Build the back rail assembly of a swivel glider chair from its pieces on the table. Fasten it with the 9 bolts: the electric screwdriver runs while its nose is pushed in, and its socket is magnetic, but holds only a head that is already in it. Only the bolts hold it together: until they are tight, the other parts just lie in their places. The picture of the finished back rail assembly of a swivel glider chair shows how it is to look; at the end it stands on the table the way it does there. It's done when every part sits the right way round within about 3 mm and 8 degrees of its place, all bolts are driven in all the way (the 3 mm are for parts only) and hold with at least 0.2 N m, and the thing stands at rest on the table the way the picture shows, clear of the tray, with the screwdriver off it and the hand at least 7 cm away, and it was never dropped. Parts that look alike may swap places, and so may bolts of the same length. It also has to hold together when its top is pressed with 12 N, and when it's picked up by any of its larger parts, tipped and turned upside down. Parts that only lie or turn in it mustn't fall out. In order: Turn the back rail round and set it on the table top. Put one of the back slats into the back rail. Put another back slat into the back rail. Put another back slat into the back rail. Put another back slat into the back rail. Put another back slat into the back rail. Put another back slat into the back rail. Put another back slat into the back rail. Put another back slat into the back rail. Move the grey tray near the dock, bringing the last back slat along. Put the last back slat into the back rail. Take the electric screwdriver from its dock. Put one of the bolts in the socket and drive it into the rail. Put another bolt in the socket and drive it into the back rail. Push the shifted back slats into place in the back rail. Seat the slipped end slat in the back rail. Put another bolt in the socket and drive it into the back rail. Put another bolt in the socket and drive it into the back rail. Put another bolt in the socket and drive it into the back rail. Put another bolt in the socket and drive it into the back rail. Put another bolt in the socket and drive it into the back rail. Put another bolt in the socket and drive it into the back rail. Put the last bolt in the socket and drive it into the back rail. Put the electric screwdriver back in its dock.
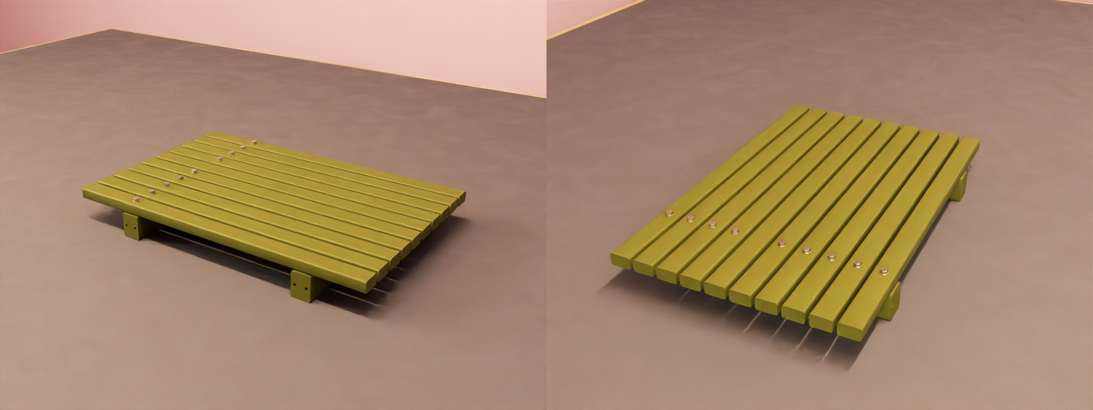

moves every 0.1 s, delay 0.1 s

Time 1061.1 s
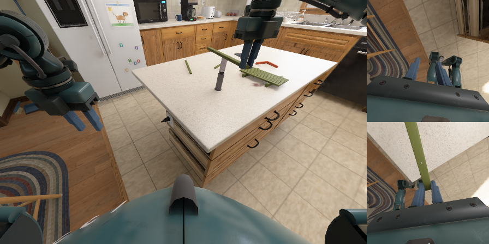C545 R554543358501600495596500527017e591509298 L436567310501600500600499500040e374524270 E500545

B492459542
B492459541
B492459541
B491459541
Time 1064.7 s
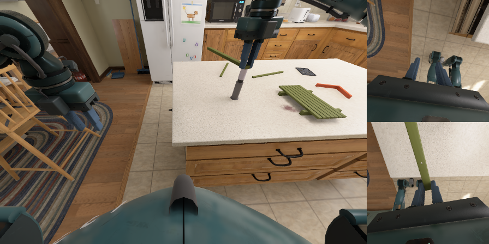C545 R554543358501600495596500527017e590509299 L436567310501600499600499500040e374524266 E500545

B509468486
B510465484
B510464484
B511463484
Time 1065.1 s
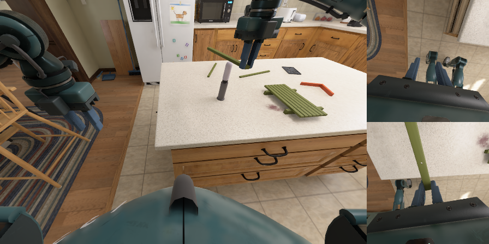C545 R554543358501600496596500527017e592509299 L436567310501600499600499500040e375524267 E500545

B511462483
B512461482
B511460483
B511460483
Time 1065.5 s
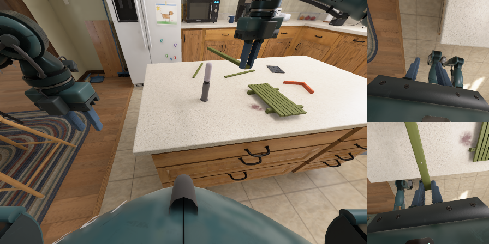C545 R554543358501600495596500527017e589509299 L436567310501600499600499500040e373524266 E500545

B511461483
B511463483
B511464484
B510465484
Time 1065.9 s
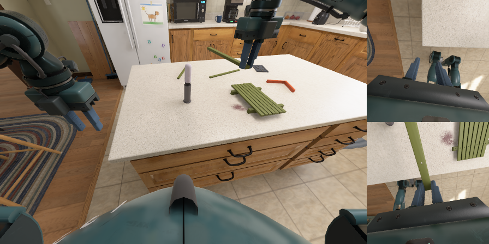C545 R554543358501600495596500527017e592509299 L436567310501600499600499500040e375524267 E500545

B510466485
B509469486
B508472488
B507475489
